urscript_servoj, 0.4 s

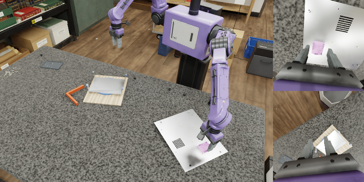R joints 170 1 -14 121 17 -56 -1, 411 -331 231, 1 -1 -100, 0 100 -1, 38. L joints 112 14 -27 59 47 -71 140, 573 478 66, -3 -8 -100, -36 -93 9, 60. Torso joints 705. Base. Camera 1256 648 919, -56 -52 -65, -69 72 1
servoj([2.9612, 0.0152, -0.2487, 2.1196, 0.2973, -0.9787, -0.0138]) # right
rq_move(153) # right
servoj([1.9489, 0.2418, -0.4707, 1.0324, 0.8150, -1.2354, 2.4390]) # left
rq_move(92) # left
set_torso([0.705])
set_base([0.000, 0.000, 0.0000])

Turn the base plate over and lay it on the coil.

servoj([1.8645, 0.2477, -0.4445, 1.0150, 0.8142, -1.1512, 2.4018]) # left
set_base([0.000, 0.000, -0.0001])
